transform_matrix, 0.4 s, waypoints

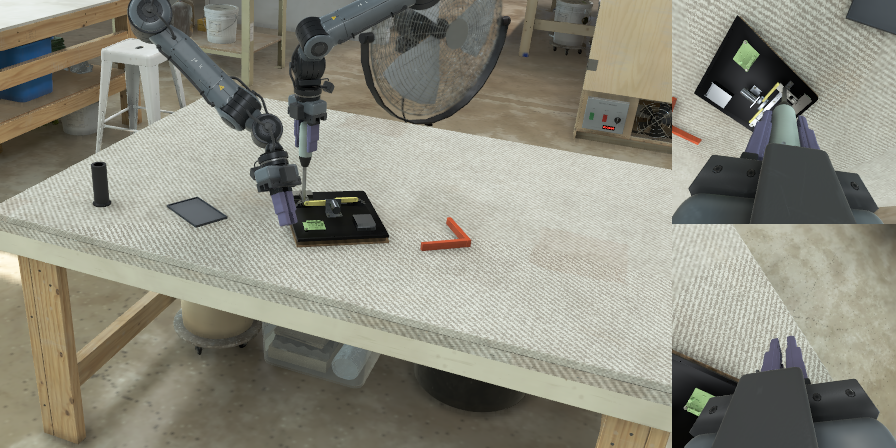R 472 -262 888, 58 0 -82, 28 -94 19, 11. L 234 -98 961, 0 1 -100, -97 -26 0, 35. Base. Camera 1857 -953 1663, -77 45 -45, 48 87 6
right matrix: 0.769 0.280 0.575 0.472 0.340 -0.940 0.003 -0.262 0.542 0.194 -0.818 0.888; gripper: 0.011
left matrix: 0.257 -0.967 -0.001 0.234 -0.966 -0.257 0.012 -0.098 -0.012 -0.002 -1.000 0.961; gripper: 0.035
base: 0.000 0.000 0.000

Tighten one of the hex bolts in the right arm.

right matrix: 0.769 0.280 0.575 0.472 0.340 -0.940 0.003 -0.261 0.542 0.194 -0.818 0.888
left matrix: 0.254 -0.967 -0.001 0.234 -0.967 -0.254 0.013 -0.098 -0.012 -0.003 -1.000 0.956; gripper: 0.000
